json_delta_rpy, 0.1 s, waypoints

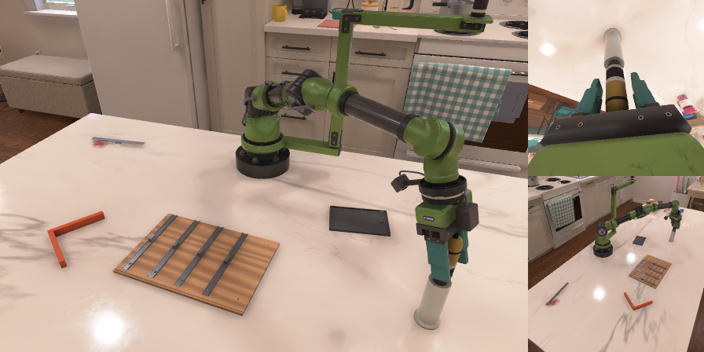R 447 492 153, 18 29 -94, -87 50 -1, 52. Camera 988 351 632, -79 -28 -54, -33 95 -1

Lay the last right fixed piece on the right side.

{"arm": {"position": {"x": 0.0, "y": 0.0, "z": 1.6}, "rotation": {"roll": -0.5, "pitch": 0.7, "yaw": 0.0}}}
